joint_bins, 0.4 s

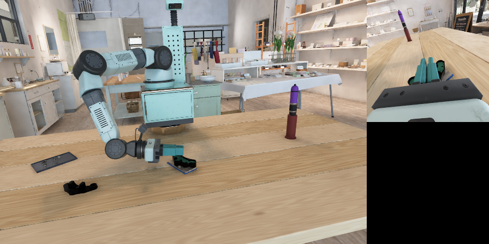R joints 52 88 31 92 41 62 23, 426 -13 61, 15 98 -11, 99 -15 0, 7. Camera 1149 -133 392, -94 18 -29, 20 98 -6

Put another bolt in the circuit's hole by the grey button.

128 129 128 127 128 128 128 11
